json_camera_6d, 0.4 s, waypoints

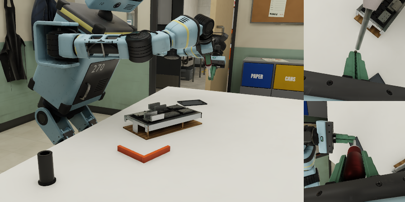R 264 -201 1324, 25 57 78, 3 81 -59, 33. L 306 -122 1448, -26 90 -36, -92 -11 37, 2. Base. Camera 422, 2 -97 -25
{"right": {"position": [0.264, -0.201, 1.324], "rotation": [0.968, -0.169, -0.185, 0.027, 0.805, -0.592], "gripper": 0.033}, "left": {"position": [0.306, -0.122, 1.448], "rotation": [-0.293, -0.426, -0.856, -0.921, -0.115, 0.372], "gripper": 0.002}, "base": [0.000, 0.000, 0.000]}

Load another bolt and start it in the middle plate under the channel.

{"right": {"position": [0.264, -0.201, 1.324], "rotation": [0.968, -0.170, -0.186, 0.028, 0.806, -0.591], "gripper": 0.000}, "left": {"position": [0.302, -0.126, 1.444], "rotation": [-0.293, -0.427, -0.856, -0.921, -0.114, 0.372], "gripper": 0.000}, "base": [0.000, 0.000, 0.000]}
